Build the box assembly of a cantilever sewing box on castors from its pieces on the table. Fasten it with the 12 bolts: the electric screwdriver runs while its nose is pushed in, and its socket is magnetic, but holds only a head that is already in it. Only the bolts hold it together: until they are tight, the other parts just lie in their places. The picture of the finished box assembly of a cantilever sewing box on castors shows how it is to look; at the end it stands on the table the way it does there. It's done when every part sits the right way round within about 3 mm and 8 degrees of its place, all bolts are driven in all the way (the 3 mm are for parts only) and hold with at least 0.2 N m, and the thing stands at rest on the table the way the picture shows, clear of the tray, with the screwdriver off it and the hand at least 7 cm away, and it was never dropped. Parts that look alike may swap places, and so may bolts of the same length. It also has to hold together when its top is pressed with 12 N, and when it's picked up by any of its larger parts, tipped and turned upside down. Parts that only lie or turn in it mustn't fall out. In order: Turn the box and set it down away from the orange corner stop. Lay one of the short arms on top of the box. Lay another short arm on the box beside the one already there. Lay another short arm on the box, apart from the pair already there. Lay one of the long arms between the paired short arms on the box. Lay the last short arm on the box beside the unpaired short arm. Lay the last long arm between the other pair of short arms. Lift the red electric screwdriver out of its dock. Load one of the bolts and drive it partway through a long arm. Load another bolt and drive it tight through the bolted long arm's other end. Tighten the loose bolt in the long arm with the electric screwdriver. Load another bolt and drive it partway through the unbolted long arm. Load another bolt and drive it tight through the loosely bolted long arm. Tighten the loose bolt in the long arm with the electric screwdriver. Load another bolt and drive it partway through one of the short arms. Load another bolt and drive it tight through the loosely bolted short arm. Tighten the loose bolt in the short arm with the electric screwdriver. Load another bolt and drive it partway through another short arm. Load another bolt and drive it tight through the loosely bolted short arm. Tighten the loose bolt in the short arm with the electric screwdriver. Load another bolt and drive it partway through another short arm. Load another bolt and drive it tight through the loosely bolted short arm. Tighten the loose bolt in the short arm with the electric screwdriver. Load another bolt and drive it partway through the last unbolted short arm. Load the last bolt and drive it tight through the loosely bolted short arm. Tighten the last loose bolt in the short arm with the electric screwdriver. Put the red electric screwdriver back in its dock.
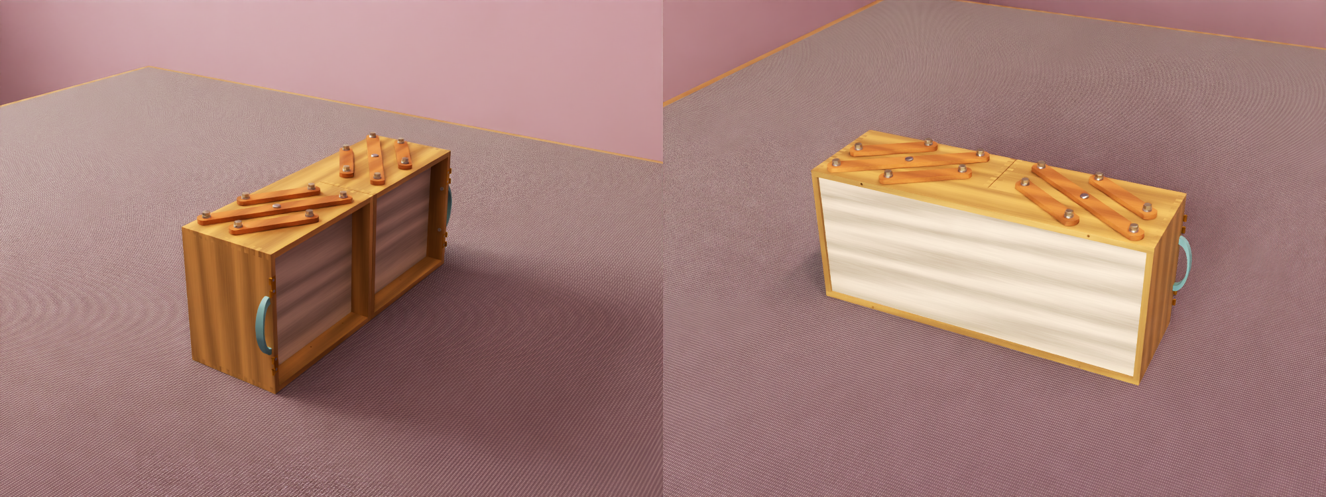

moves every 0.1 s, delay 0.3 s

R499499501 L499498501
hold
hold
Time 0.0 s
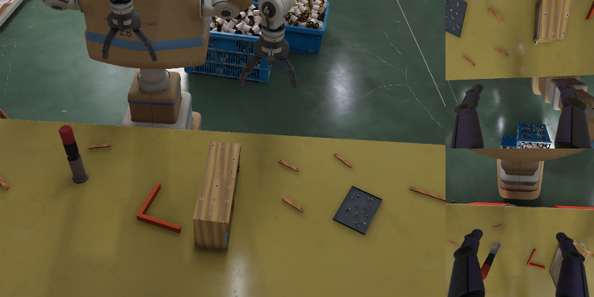C544 R432681532500600500600500493126t500426646i500574647e381611552 L533683504500600500400500507126t500575646i500426647e544613558

L499499502
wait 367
R499495502 L499494501
R499487502e501489501 L499486502e499489499
R499479502e501479500 L498478502e500479499
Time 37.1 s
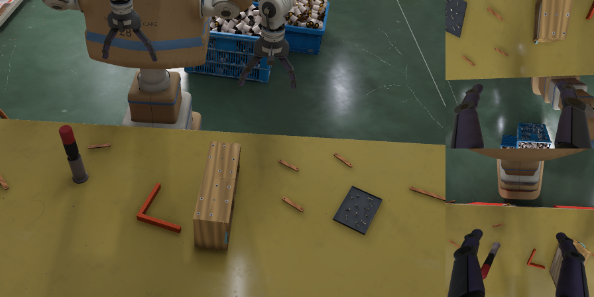C544 R432681532500600501600500493126t500426646i500574647e381611553 L533683504500600500400500507126t500575646i500426647e544613558

R499473502e501473499 L498472502e500472498
R498471502e502471499 L499471501e499471497
R499470501e502470499 L499470501e500470497
R499472501e502471498 L499472501e501471497
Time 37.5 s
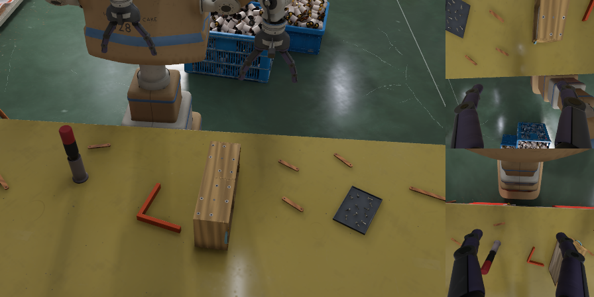C544 R432675533500600500600500493126t500426646i500574647e381607554 L533677504500600500400500507126t500575646i500426647e544608558

R499479501e501476496 L499478501e503476496
R499487501e501483495 L499486501e503483496
hold
hold
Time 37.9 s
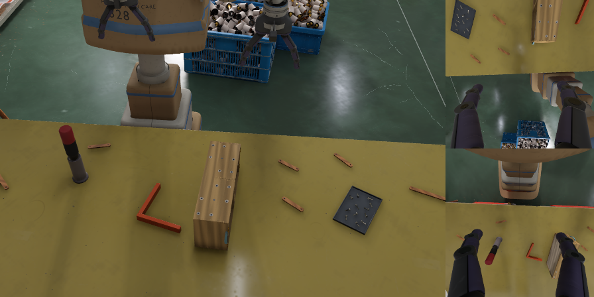C544 R432663533500600500600500493126t500426646i500574647e381596555 L533666504500600500400500507126t500575646i500426647e543597558

hold
hold
hold
hold
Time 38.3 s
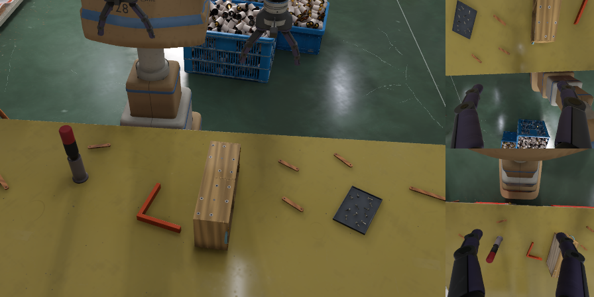C544 R432661532500600501600500493126t500426646i500574647e381592553 L533664504500600500400500507126t500575646i500426647e544593558

hold
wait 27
B500502495
B499509481
B498518463
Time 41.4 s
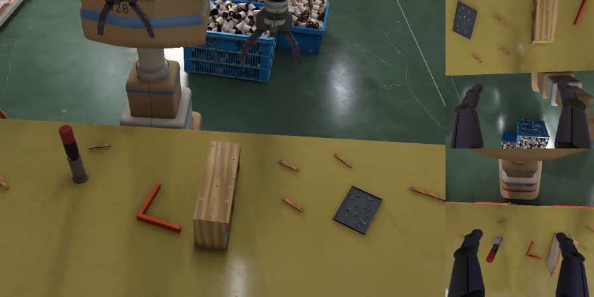C544 R432661532500600501600500493126t500426646i500574647e381592554 L533664504500600500400500507126t500575646i500426647e544593558

B498524449
B498527442
B498526445
B498520457
